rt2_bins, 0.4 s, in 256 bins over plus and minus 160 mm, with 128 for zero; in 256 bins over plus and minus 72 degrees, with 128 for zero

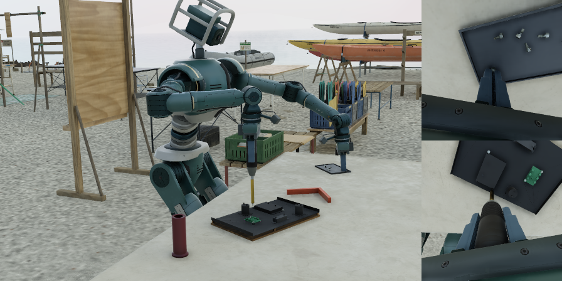R 400 -353 957, 0 0 -100, 26 -97 0, 36. L 568 287 776, 7 2 -100, -30 95 0, 2. Base. Camera 1062 -1981 1379, -44 88 -20, 90 44 -3

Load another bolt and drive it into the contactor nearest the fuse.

0 130 127 126 128 128 128 254 128 128 128 128 128 128 255 128 128 128
